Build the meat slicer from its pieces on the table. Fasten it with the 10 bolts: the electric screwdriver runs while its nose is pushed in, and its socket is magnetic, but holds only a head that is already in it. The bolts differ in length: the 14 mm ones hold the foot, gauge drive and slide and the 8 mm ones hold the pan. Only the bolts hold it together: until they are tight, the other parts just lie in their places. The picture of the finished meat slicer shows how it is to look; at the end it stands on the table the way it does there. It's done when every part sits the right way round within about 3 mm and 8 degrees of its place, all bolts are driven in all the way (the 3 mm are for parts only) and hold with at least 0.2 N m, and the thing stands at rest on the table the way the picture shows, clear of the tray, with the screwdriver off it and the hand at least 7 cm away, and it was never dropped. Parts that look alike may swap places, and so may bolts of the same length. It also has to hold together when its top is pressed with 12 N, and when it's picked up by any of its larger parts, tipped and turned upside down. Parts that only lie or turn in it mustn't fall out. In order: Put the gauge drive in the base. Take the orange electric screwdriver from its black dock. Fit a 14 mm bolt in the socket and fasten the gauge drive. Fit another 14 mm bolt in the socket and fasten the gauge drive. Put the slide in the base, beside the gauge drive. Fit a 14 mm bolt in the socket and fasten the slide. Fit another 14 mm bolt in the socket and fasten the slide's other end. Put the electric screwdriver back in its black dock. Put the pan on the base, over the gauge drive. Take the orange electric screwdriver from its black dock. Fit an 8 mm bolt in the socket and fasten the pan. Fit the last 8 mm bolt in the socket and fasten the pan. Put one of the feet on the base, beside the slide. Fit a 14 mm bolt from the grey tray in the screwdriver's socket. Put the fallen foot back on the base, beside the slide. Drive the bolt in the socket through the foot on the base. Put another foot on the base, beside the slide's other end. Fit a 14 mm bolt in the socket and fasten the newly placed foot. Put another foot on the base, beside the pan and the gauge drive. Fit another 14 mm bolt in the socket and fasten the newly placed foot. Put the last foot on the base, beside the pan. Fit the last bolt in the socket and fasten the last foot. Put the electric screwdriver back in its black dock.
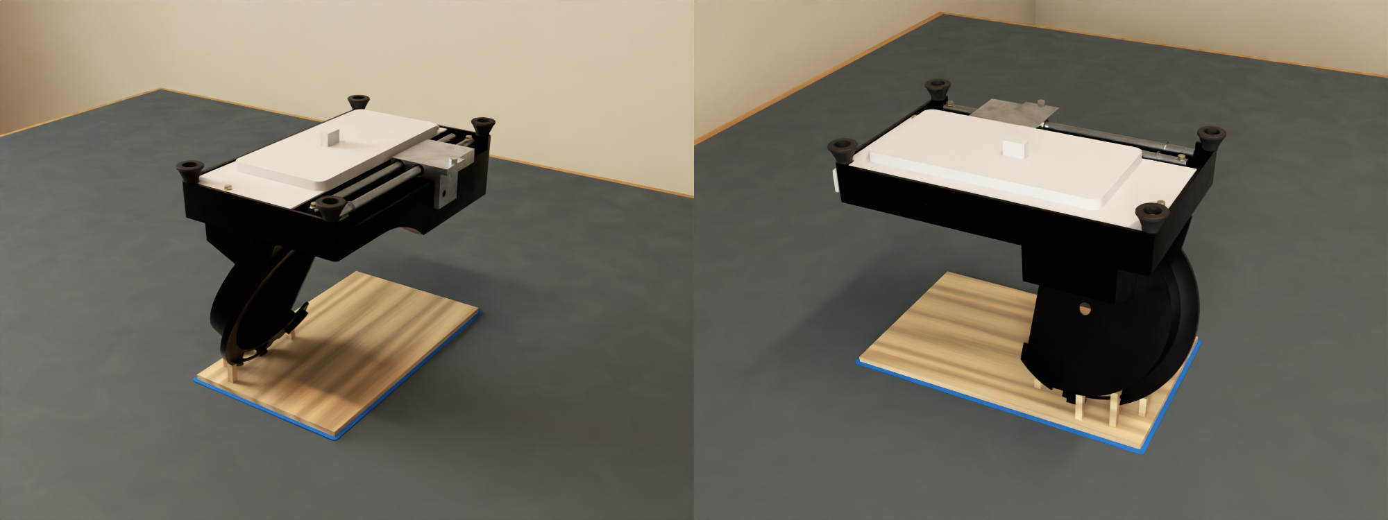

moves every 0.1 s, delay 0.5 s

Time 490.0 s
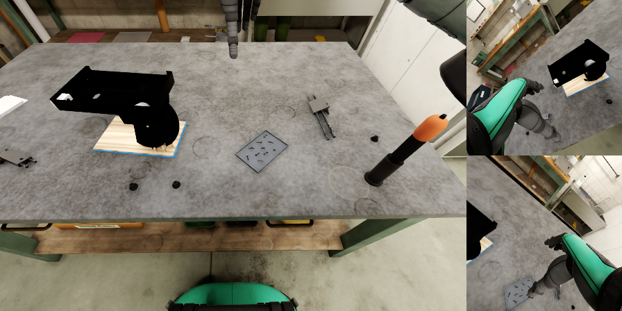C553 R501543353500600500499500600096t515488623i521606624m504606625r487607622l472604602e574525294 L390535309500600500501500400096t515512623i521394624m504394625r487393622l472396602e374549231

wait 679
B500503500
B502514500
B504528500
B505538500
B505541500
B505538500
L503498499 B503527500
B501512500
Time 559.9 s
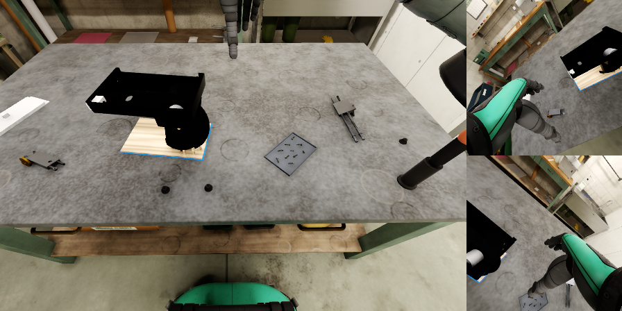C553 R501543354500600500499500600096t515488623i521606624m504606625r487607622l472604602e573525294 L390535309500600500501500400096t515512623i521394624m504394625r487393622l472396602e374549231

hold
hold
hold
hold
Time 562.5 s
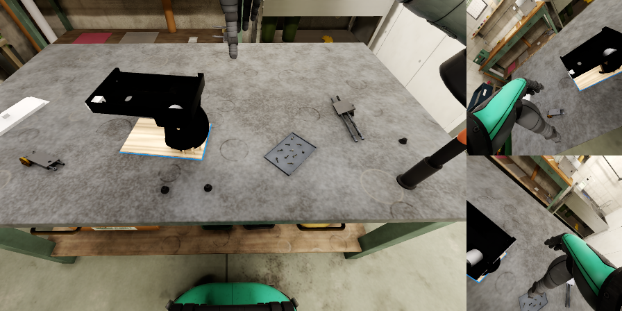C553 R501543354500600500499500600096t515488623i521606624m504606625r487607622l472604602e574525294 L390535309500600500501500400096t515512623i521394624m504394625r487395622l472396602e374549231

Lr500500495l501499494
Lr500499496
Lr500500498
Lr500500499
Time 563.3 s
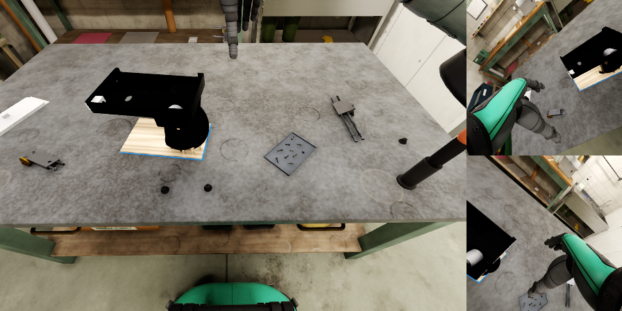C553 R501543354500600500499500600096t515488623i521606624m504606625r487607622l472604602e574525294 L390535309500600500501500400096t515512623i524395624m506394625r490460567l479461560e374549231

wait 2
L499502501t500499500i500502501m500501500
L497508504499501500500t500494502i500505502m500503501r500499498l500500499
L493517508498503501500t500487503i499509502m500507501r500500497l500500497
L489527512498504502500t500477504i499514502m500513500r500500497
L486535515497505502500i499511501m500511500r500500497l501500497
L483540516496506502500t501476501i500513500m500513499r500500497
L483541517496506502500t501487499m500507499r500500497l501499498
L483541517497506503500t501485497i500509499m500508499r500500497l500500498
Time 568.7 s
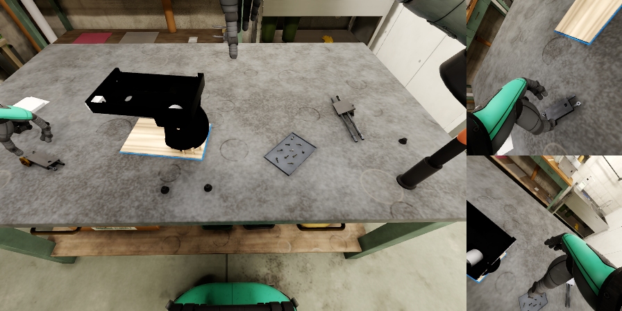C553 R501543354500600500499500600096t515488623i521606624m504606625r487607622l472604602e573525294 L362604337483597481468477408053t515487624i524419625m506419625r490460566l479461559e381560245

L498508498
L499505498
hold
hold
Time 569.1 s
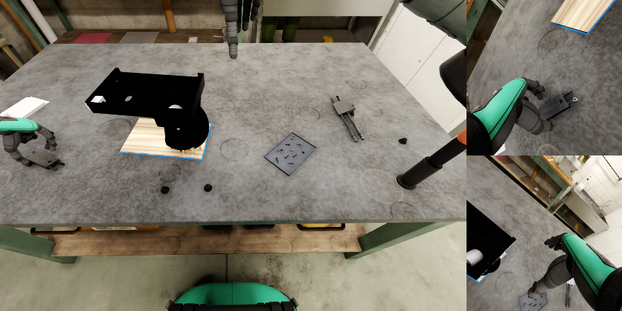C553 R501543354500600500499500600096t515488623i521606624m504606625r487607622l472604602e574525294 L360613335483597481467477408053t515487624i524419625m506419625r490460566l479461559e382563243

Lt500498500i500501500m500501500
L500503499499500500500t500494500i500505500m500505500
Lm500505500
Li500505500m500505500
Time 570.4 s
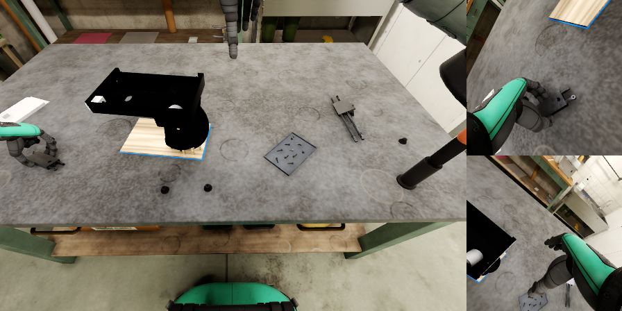C553 R501543354500600500499500600096t515488623i521606624m504606625r487607622l472604602e573525294 L359616334484597482468477408037t515479624i524426625m506429626r490460566l479461559e382564243

L500493500t501488498i499504499m500506498r500500498l500500499
L499487500t502480496i499508498m499510497r500500497l500500497
L500480500t502477494i499511497m499511496
L501474500t501479494r500500497l501500497
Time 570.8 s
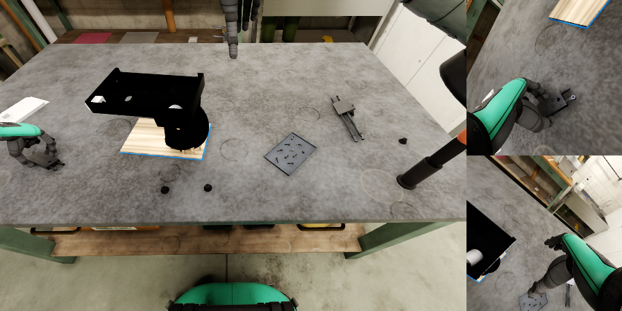C553 R501543354500600500499500600096t515488623i521606624m504606625r487607622l472604602e573525294 L360616334483597482468477408036t515480624i524430625m506429626r490460566l479461559e382564243

L501476500t501478494i499512497m500512496r500500497
L500482500l501499498
L499490500r499500497l500500498
L500495500l500500498
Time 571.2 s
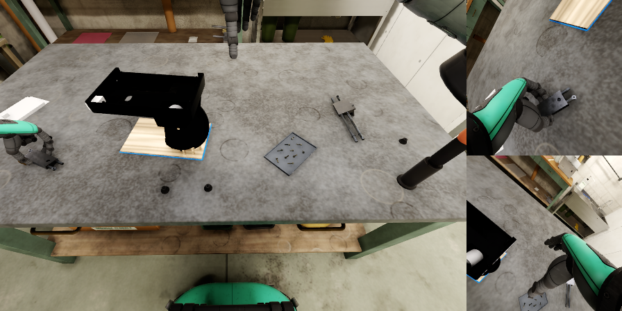C553 R501543354500600500499500600096t515488623i521606624m504606625r487607622l472604602e574525294 L359613334483597481467477408032t515477624i523430625m506430625r490460564l479461558e382563243

Lr500499497l500500498
Ll500499498
Lr500499498
Lr499499498l500499499
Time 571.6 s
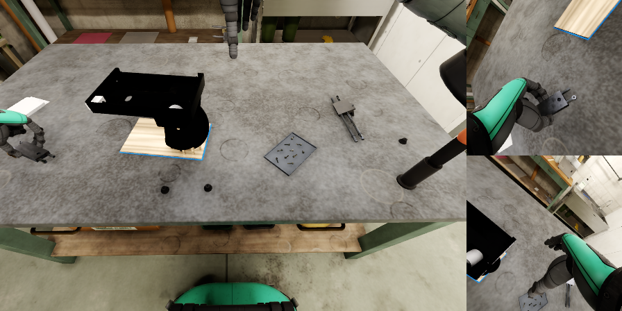C553 R501543354500600500499500600096t515488623i521606624m504606625r487607622l472604602e573525294 L359604334483597481468477408031t515477624i524431625m506431625r491460561l480460555e380560243

Ll500499499
Lr500499499
Lr500498499l500499499
hold
hold
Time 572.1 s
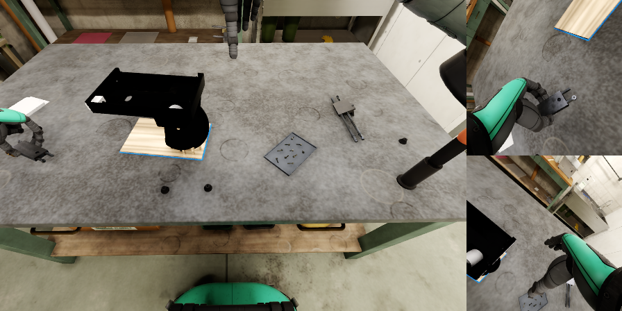C553 R501543354500600500499500600096t515488623i521606624m504606625r487607622l472604602e574525294 L360604334483597481467477408031t515477624i524431625m506431625r490458557l479459552e380560243

hold
hold
hold
hold
hold
hold
hold
hold
Lt501478494
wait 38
B505505500
B514514500
B522521500
B524523500
B521521500
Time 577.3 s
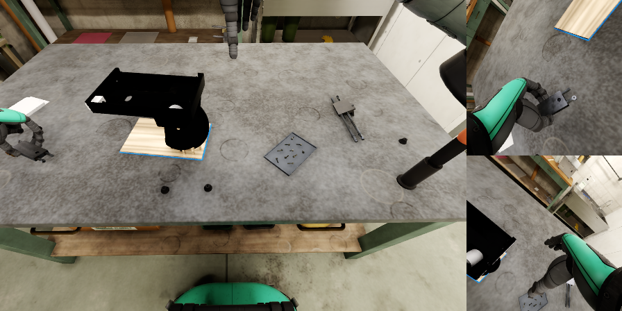C553 R501543354500600500499500600096t515488623i521606624m504606625r487607622l472604602e574525294 L360604334483597481467477408031t515477624i524431625m506431625r490457556l478458550e380560243

B514514500
hold
hold
hold
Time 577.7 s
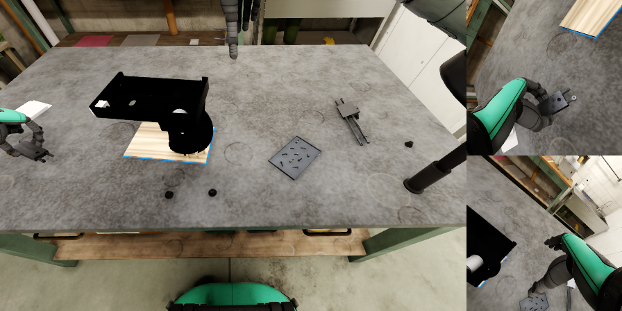C553 R501542354500600500499500600096t515488623i521606624m504606625r487607622l472604602e573525295 L359603335483597482468477408031t515477624i524431625m506431625r490457556l478458550e379560244

hold
hold
hold
hold
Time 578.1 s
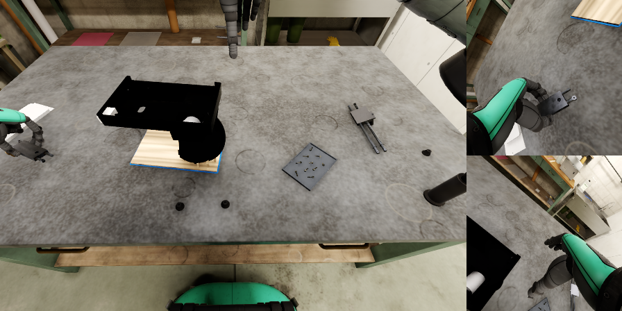C554 R501543353500600499499501600096t515488623i521606624m504606625r487607622l472604602e574525293 L360604334484597481467476408031t515477624i524431625m506431625r490457556l478458550e381560242

L501497499
hold
hold
hold
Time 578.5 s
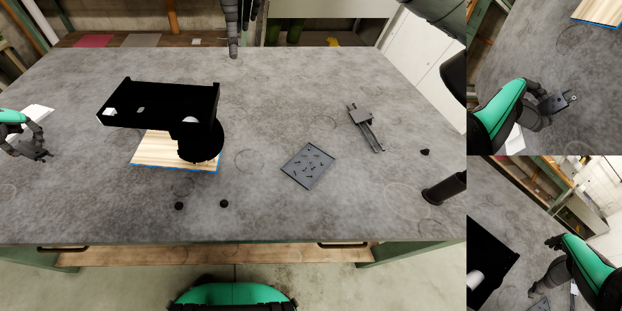C553 R501543354500600500499500600096t515488623i521606624m504606625r487607622l472604602e574525294 L360604334483597481467477408031t515477624i524431625m506431625r490457556l478458550e380560243

hold
hold
hold
hold
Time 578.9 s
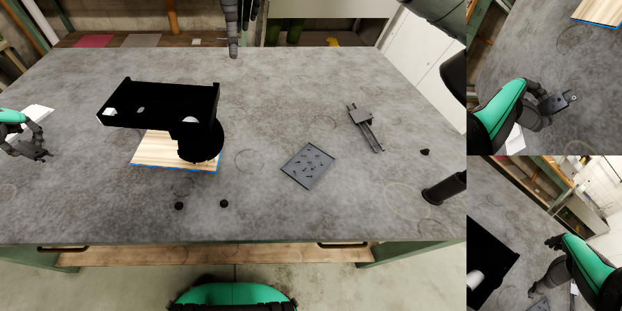C553 R501543354500600500499500600096t515488623i521606624m504606625r487607622l472604602e573525294 L359603334483597481468477408031t515477624i524431625m506431625r490457556l478458550e380560243

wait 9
Lm499512497
hold
hold
Lm500512496
hold
hold
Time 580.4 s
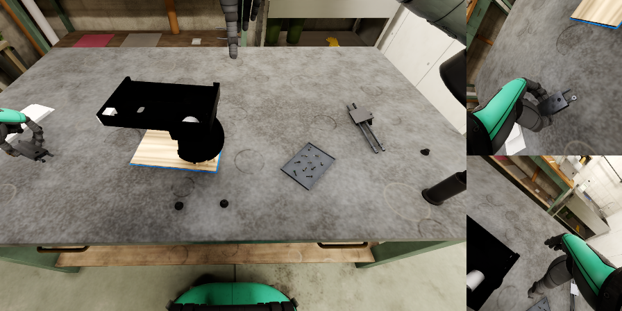C553 R501543354500600500499500600096t515488623i521606624m504606625r487607622l472604602e574525294 L359604334483597481467477408031t515477624i524431625m506431625r490457556l478458550e380560243

hold
hold
hold
hold
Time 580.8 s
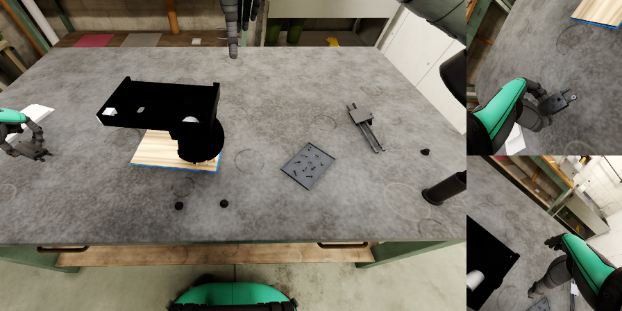C553 R501543354500600500499500600096t515488623i521606624m504606625r487607622l472604602e574525294 L359604334483597481467477408031t515477624i524431625m506431626r490457556l478458550e380560243

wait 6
Le497494498
Le492484496
Lm499512495e491478496
Lt502477494e492478496
Le493479497
Le494482498
L500498500e496484499
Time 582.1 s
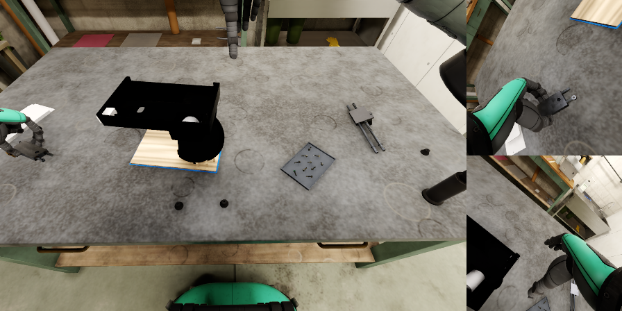C553 R501543354500600500499500600096t515488623i521606624m504606625r487607622l472604602e574525294 L360604334483597481467477408031t515477624i524431625m507431626r490457556l478458550e380559243

Le497485500
Le497486500
Le498488500
Le499490500
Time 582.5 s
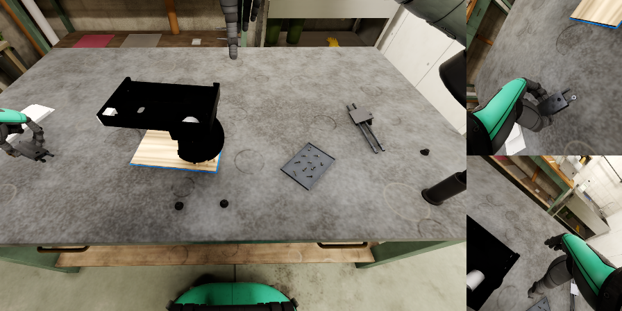C553 R501543354500600500499500600096t515488623i521606624m504606625r487607622l472604602e574525294 L359604334483597481467476408031t515477624i524431625m506431625r490457556l478458550e376550241

Le499490501
hold
Le499492501
hold
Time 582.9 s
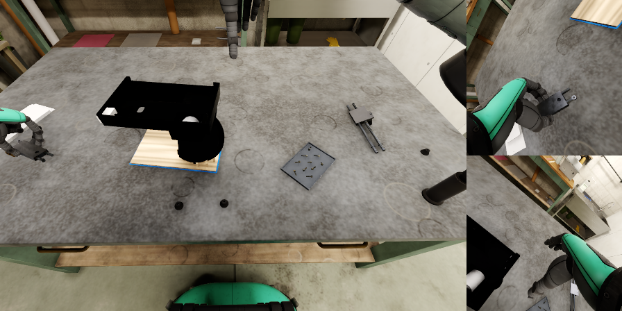C553 R501543353500600500499500600096t515488623i521606624m504606625r487607622l472604602e574525294 L359603334483597481468476408031t515477624i524431625m506431625r490457556l478458550e375543241

Le499490501
hold
Le500492501
hold
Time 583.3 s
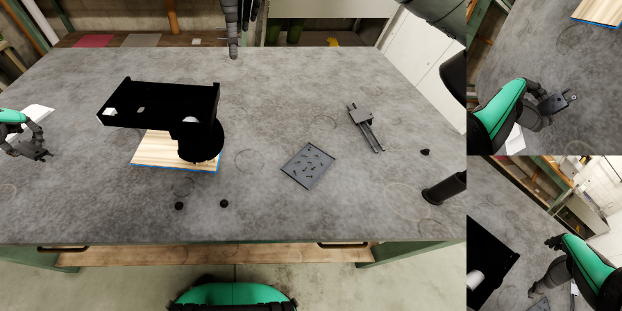C553 R501543354500600500499500600096t515488623i521606624m504606625r487607622l472604602e574525294 L360604334483597481467477408031t515477624i524431625m506431625r490457556l478458550e374540241

hold
hold
hold
L500499500
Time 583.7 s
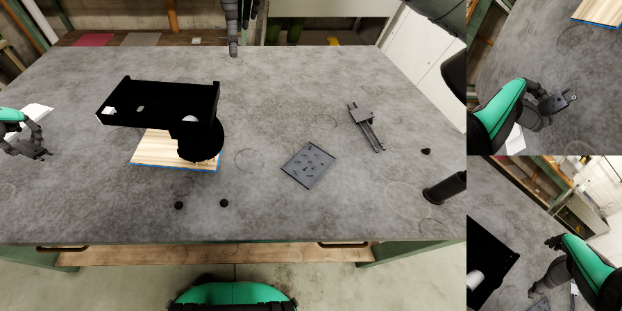C553 R501542353500600500499500600096t515488623i521606624m504606625r487607622l472604602e573525294 L360603334483597481467477408031t515477624i524431625m506431625r490457556l478458550e374536242

hold
hold
hold
hold
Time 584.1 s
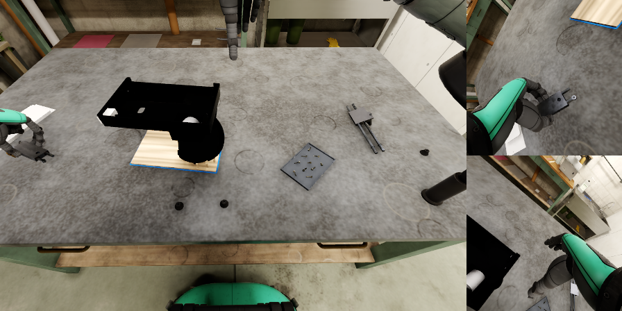C553 R501543354500600500499500600096t515488623i521606624m504606625r487607622l472604602e574525294 L360604334483597481467477408031t515477624i524431625m506431625r490457556l478458550e374535242

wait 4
L501497500500501500500
L503491500500503499500
L505481500500505499500
L509468501500509498500
L513459502500513498500
L515454503500515497500e501490506
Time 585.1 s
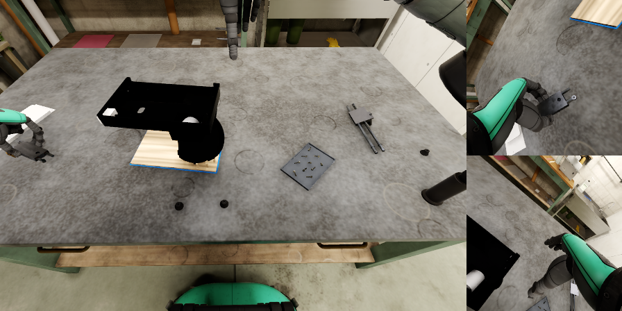C553 R501543354500600500499500600096t515488623i521606624m504606625r487607622l472604602e574525294 L359604334483597481467477408031t515477624i524431625m506431625r490457556l478458550e374535242

L515453504499515497500
L515452504499515497500
L515453503499515496500
L517454503499515496500
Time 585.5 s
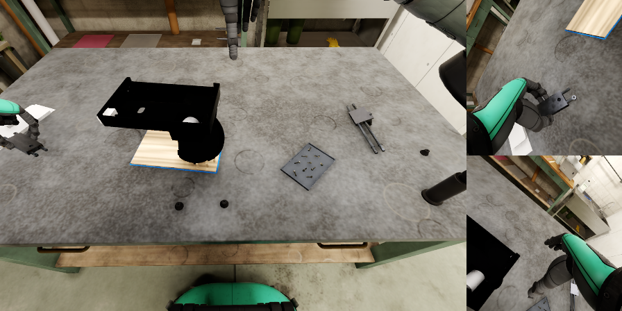C553 R501543354500600500499500600096t515488623i521606624m504606625r487607622l472604602e574525294 L362594335484597483457478412031t515477624i524431625m506431625r490457556l478458550e374534242

L521459504499516497500
L528469507499516497500
L535480509500515497500e508492517
L542491509500515497500t501477493
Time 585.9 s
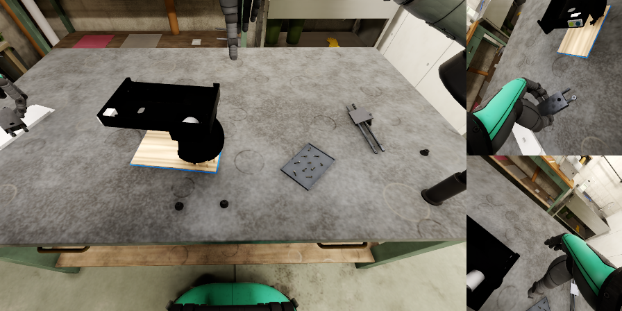C553 R501543354500600500499500600096t515488623i521606624m504606625r487607622l472604602e574525294 L370572337485598487435480426031t515477624i524431625m506431625r490457556l478458550e375529247

L546497509499515497500
L547501510499515496500
L548500511500515496500e511498520
L549499512500516497500m500512496
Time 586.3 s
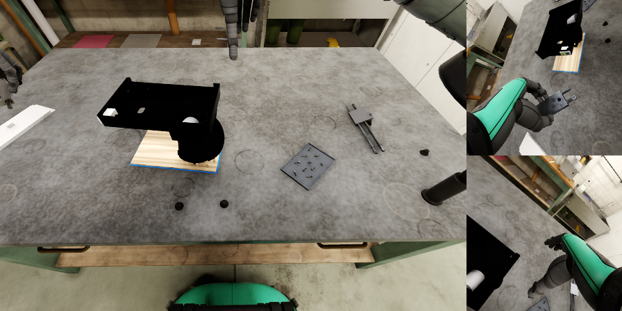C553 R501543354500600500499500600096t515488623i521606624m504606625r487607622l472604602e574525294 L379559339486598489421482441031t515477624i524431625m506431625r490457556l478458550e378527253

L548497512500516497500
L548498512500515496500
L547501511499515496500t502478494
L545505510499515497500e522500524
